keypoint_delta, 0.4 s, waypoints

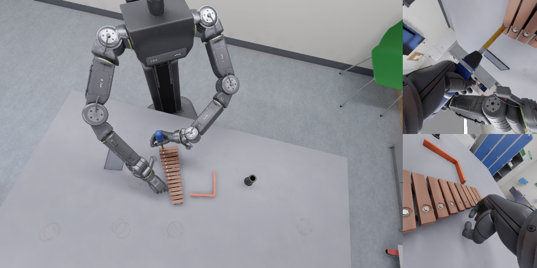R -143 1125 183, 11 99 -9, 74 -14 -66, 3, tips 14 28 90, 15 51 91, 5 37 62, -8 34 55, -17 33 50. L -183 970 353, -77 11 -63, 59 -26 -76, 0, tips 20 -49 101, 17 -57 103, 3 -38 105, -10 -42 100, -24 -44 90. Base. Camera 1137, 5 92 40, 100 -5 0

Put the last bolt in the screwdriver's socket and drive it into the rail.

R500500500497500503503499497t500500500i499500500m501500499r500500500l500500500 L498502500501502500501502500t500484491i500507498m502506497r500501500l499500500 B500500500
